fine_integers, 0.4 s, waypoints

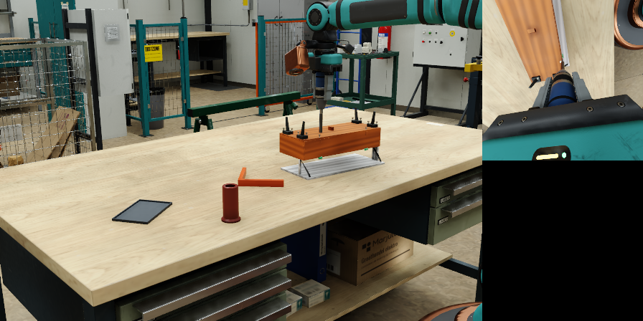R 652 93 245, 0 2 -100, -100 0 0, 37. Camera -587 1229 505, 80 -54 -26, -57 -82 -2
65161,9283,24465,-22074,22143,229,3683

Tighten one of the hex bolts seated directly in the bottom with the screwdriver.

65543,9154,25139,-22066,22145,218,2683
